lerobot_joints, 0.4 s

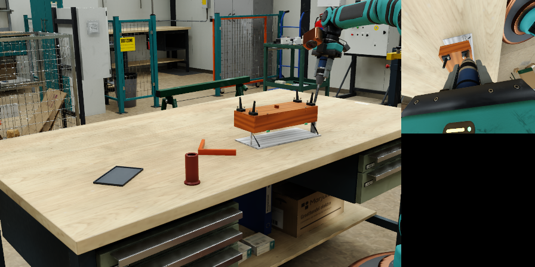R joints 24 8 89 17 97 -114, 663 -197 232, -8 37 -93, -100 -2 8, 37. Camera -587 1229 505, 80 -54 -26, -57 -82 -2
{"j1.pos": 24.0, "j2.pos": 8.2, "j3.pos": 88.6, "j4.pos": 16.9, "j5.pos": 97.0, "j6.pos": -114.2, "grip.pos": 33}

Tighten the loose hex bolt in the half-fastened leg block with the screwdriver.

{"j1.pos": 25.5, "j2.pos": 9.5, "j3.pos": 86.6, "j4.pos": 19.7, "j5.pos": 100.2, "j6.pos": -114.8, "grip.pos": 24}
